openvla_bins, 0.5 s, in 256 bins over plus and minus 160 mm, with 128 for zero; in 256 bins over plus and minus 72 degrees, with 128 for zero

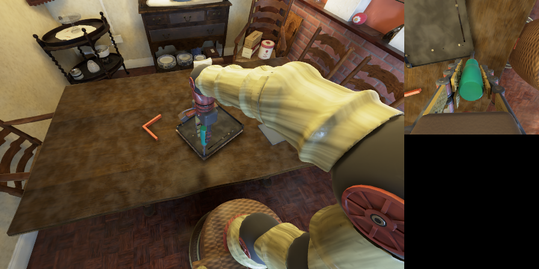R 10 4 681, 1 57 82, 52 70 -49, 33. Base. Camera 1536, 0 -58 -82

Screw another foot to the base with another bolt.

129 128 129 128 128 128 0 128 128 128
